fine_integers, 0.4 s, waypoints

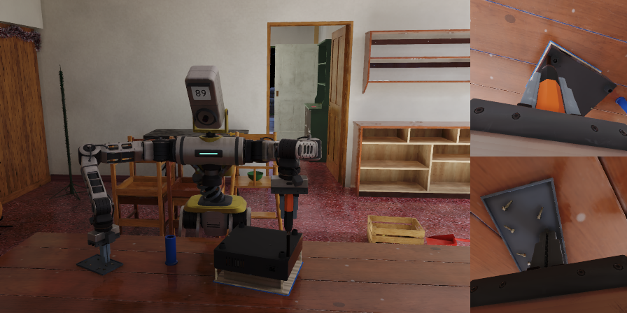R 407 -352 15, 1 0 -100, -89 46 -1, 2. L 550 320 264, 0 1 -100, 2 -100 -1, 27. Base. Camera 1741 261 702, -97 -9 -21, -9 100 -1
40654,-35191,1502,-16356,26788,-82,186,55025,31980,26450,-31339,-260,65,2703,0,0,0

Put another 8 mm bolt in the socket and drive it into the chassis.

40639,-35192,1802,-16360,26803,-72,9,55019,31992,26350,-31367,-258,-35,754,-20,1,0
